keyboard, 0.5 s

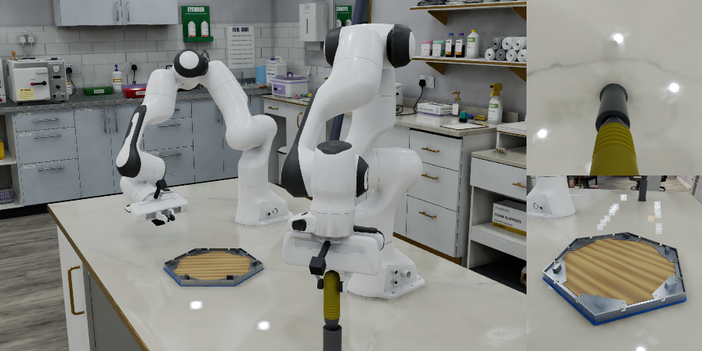R -320 606 1967, 62 26 -74, -77 0 -64, 9. L 128 508 1177, -2 100 -6, -92 0 39, 34. Camera 707, 0 23 97, 100 2 0

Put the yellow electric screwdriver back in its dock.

L> f8 x7
